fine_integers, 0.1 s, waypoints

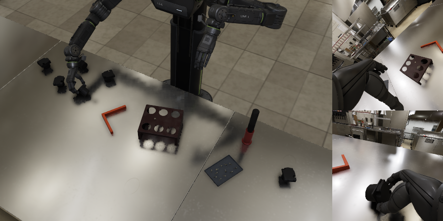R 601 -284 38, 2 53 -85, 100 -4 -1, 45, tips 13 10 104, 20 67 105, 6 68 105, -8 36 47, -18 35 42. L 426 326 375, -1 0 -100, -100 0 1, 81, tips 13 10 103, 18 -89 104, 3 -90 105, -11 -90 102, -24 -88 86. Base. Camera 1447 742 1326, -56 -33 -76, -50 87 0
60061,-28404,3778,-19449,-18623,-5577,4492,1265,973,10444,2005,6694,10520,569,6757,10473,-844,3614,4681,-1836,3542,4238,42579,32623,37535,22161,-22172,-10,8060,1264,1035,10330,1772,-8905,10425,337,-8955,10525,-1054,-9011,10210,-2367,-8788,8574,0,0,0

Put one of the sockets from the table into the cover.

59980,-28238,5629,-19631,-18625,-5571,3056,1414,2573,10241,1897,5843,10426,544,6076,10355,-854,3650,4683,-1805,3543,4228,42554,32608,37547,22154,-22175,-6,8060,1264,1035,10330,1772,-8905,10425,337,-8955,10525,-1054,-9011,10210,-2367,-8788,8574,0,0,0
